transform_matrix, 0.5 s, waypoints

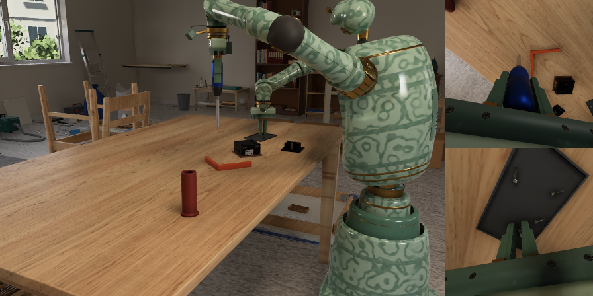R 578 -256 16, 0 0 -100, 83 55 0, 10. L 502 379 321, 0 1 -100, 50 -86 -1, 34. Base. Camera -71 1533 427, 42 -87 -25, -90 -43 0
right matrix: -0.552 0.834 -0.003 0.578 0.834 0.552 -0.001 -0.256 0.001 -0.003 -1.000 0.016; gripper: 0.010
left matrix: 0.864 0.503 0.002 0.502 0.503 -0.864 0.011 0.379 0.007 -0.008 -1.000 0.321; gripper: 0.034
base: 0.000 0.000 0.000

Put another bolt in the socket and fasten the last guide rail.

right matrix: -0.559 0.829 -0.007 0.582 0.829 0.559 -0.001 -0.262 0.003 -0.007 -1.000 0.015
left matrix: 0.864 0.503 0.007 0.502 0.503 -0.864 -0.003 0.379 0.005 0.006 -1.000 0.322; gripper: 0.000
base: 0.000 -0.001 0.000
